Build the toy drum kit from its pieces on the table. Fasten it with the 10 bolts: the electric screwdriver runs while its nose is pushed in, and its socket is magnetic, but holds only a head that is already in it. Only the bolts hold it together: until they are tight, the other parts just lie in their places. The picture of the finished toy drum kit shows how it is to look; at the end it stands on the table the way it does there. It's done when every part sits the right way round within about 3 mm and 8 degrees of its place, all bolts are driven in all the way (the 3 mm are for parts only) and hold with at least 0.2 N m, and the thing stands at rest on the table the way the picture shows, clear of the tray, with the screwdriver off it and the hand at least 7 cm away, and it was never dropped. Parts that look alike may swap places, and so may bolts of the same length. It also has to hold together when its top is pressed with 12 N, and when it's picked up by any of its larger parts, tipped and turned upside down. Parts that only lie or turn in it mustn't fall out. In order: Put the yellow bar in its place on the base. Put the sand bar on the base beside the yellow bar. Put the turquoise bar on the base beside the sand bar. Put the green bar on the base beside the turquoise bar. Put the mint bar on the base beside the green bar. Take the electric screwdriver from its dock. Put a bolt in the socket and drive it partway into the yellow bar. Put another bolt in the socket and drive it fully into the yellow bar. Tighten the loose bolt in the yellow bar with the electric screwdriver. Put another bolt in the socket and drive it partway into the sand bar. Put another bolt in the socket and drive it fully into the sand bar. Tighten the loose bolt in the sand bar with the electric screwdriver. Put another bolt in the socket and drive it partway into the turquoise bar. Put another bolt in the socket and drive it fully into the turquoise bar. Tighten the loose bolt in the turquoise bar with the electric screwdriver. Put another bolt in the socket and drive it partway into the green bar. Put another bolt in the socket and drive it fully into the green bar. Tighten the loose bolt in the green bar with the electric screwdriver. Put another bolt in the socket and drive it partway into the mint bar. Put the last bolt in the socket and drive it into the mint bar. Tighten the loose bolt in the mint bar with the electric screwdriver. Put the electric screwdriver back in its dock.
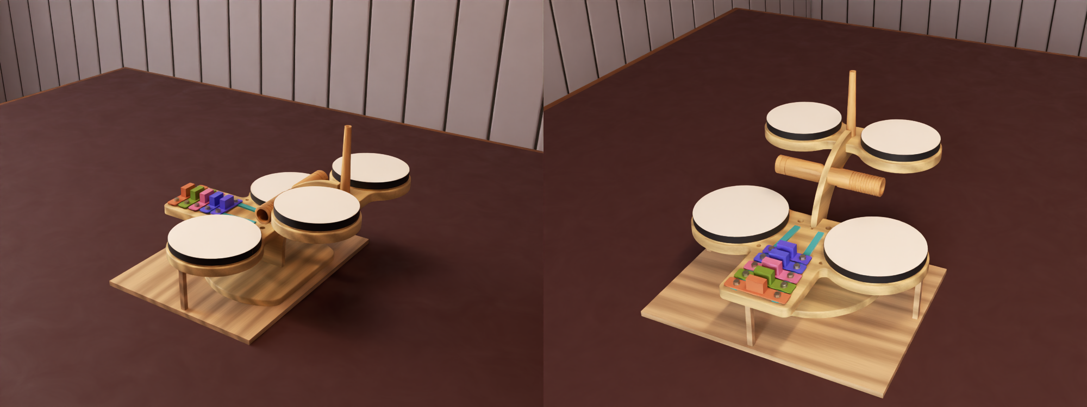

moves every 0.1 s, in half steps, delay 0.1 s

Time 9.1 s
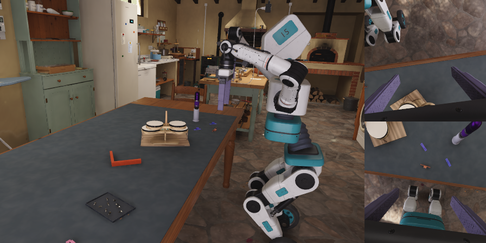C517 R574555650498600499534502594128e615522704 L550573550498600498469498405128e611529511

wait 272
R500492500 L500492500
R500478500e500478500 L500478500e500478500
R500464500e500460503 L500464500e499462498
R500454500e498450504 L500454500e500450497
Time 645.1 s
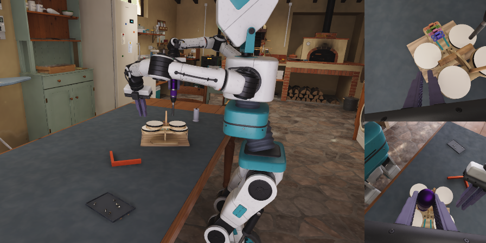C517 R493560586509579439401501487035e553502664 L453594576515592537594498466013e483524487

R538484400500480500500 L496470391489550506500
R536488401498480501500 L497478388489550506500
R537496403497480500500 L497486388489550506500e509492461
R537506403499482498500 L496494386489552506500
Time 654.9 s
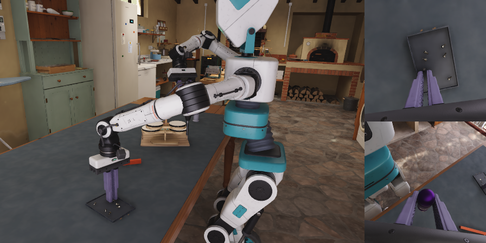C517 R511570538528579445410501457035e533500637 L443637452498600500435498424009e510541433

L500500500500500500503
L500500500498500501497
hold
hold
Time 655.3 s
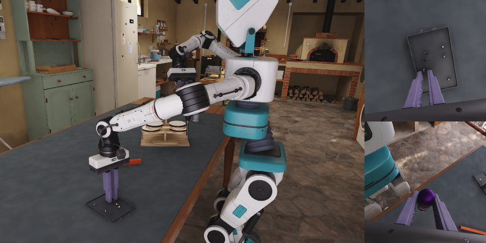C517 R511570538528579445410501457035e533500637 L443637452497600499435497424012e510541432

hold
L500500500502500499495
hold
hold
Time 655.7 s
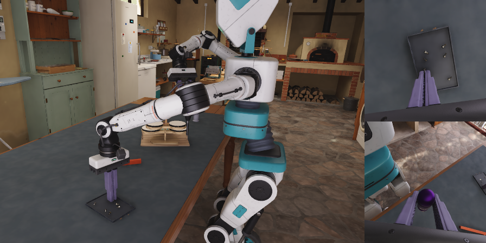C517 R511570538528579445410501457035e533500637 L443637452498600500435499424002e510541433

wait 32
R500498500500498500500 L500498500
R500498500500492500500 L500488500
R501498502500484500500 L504478502499498498500
R504500502500476500500 L517474520494490492500
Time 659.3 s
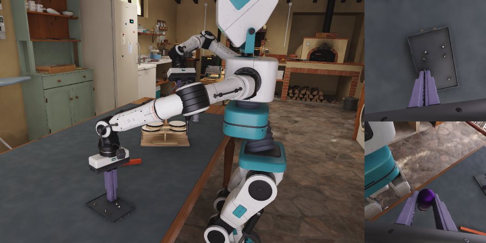C517 R511570538530579446412501453035e531501636 L443636452498600500435498424002e510540432

R504500502500472500500 L535474541488480484500
R501498502497470500500 L552478561481468474500e464484532
R502498503497468500500 L565486574481460467500
R502500503500468500500 L568488582483456463500
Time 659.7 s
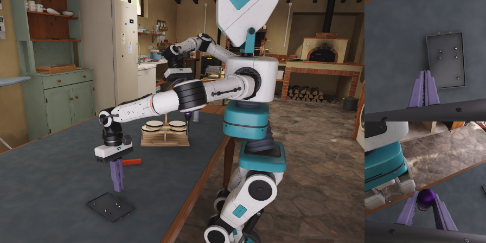C517 R512570538540579453422501437035e528504632 L450631460510599492447498415002e507538435

R503500500501470502500 L571488582484456462500
R503498500500476500500 L569484583489456461500e456504555
R502498503500482500500 L569482586493456460500
R501498502500488500500 L568482589495456459500
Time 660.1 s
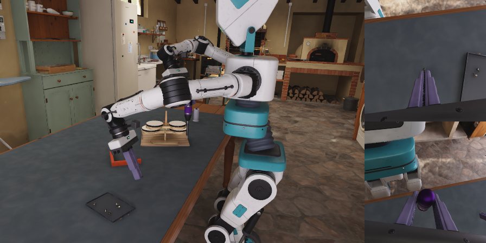C517 R512570539550579463439502421035e524508624 L467628480543590489481498402002e494539450

L569484590497456460500
L569484590502456459500e488524524
L568482592506456461500
L565480594509456461500
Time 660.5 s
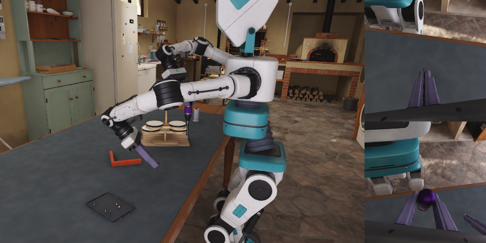C517 R513570539551579465442502418035e523509623 L482624499569572507513497401002e491545455

L563478595511456462500
L560480595514456462500e514528485
L557480594518454464500
L552480591521456467500e535550464
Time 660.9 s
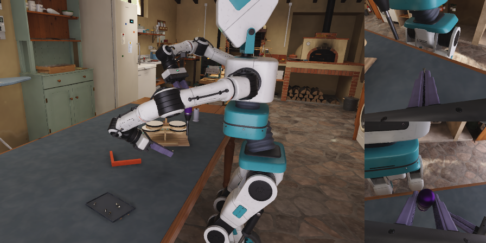C517 R512570539551579465442501419035e523509623 L494620517579552532539497408002e493550454

L548480582520460473500e543560461
L541484562514472482500e536546468
L533486545508484491500
L526488528e516516488
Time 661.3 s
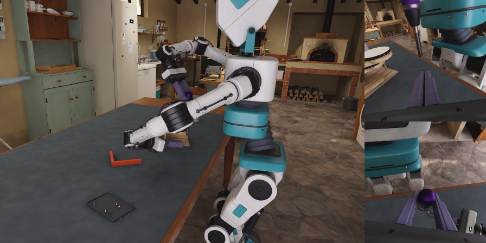C517 R513570539551579465442502419035e523509623 L506616536575529560563497422002e501561447

L520492517
L512496509
hold
hold
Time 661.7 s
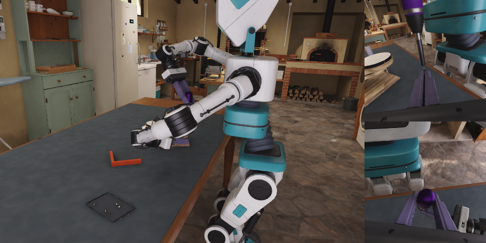C517 R512570539551579465442501419035e523508623 L510614539574528561564498423002e502562446

hold
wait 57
R500500500
R498506501
R498510501
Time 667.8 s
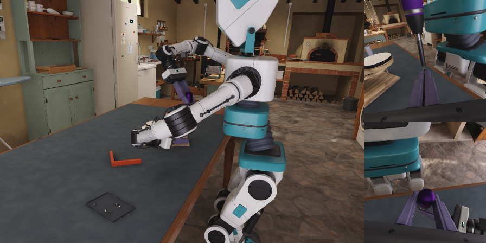C517 R512571539551579465442501419035e523509623 L510615539574528561564498423002e502562446

R500508500
R500504500
R500502500
R500502500
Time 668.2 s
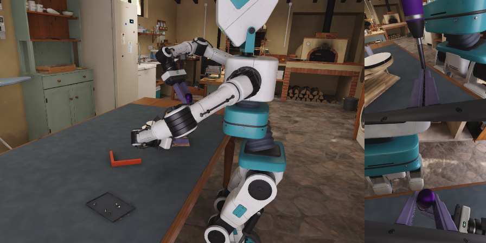C517 R512572539551579465442501419035e523509623 L510615539574528561564498423002e502562446

hold
R502500499500498500500
R503498500
R501498502500496500500
